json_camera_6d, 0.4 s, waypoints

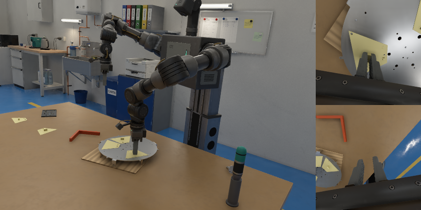R -324 -134 1553, -8 96 27, -16 -28 95, 22. L -108 221 1211, -9 96 26, -16 -27 95, 7. Base. Camera 1353, 7 -96 -26
{"right": {"position": [-0.324, -0.134, 1.553], "rotation": [-0.983, -0.030, -0.179, -0.163, -0.278, 0.947], "gripper": 0.022}, "left": {"position": [-0.108, 0.221, 1.211], "rotation": [-0.983, -0.039, -0.178, -0.161, -0.274, 0.948], "gripper": 0.007}, "base": [0.000, 0.000, 0.000]}

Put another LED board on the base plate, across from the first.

{"right": {"position": [-0.325, -0.134, 1.552], "rotation": [-0.983, -0.038, -0.178, -0.161, -0.279, 0.947], "gripper": 0.022}, "left": {"position": [-0.109, 0.223, 1.211], "rotation": [-0.983, -0.032, -0.179, -0.163, -0.277, 0.947], "gripper": 0.022}, "base": [0.000, 0.000, -0.001]}
